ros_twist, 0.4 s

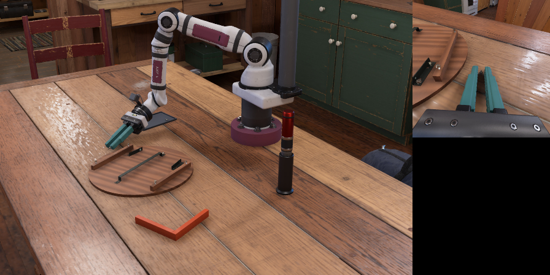R 448 -175 772, 86 34 -37, 36 -93 0, 12. Camera 964 1347 1509, -45 -79 -41, -86 50 -2

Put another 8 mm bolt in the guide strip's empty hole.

twist: {linear: {x: 0.000, y: -0.001, z: 0.005}, angular: {x: 0.00, y: 0.00, z: 0.00}}
gripper: {position: 0.000}
